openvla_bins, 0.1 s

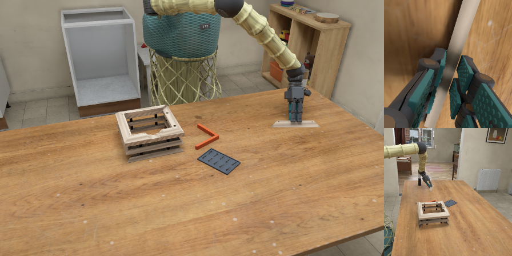R 492 -45 1540, -1 100 1, 3 1 -100, 17. Base. Camera 816, 1 -84 -54

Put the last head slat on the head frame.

128 128 127 128 128 128 24 128 128 128
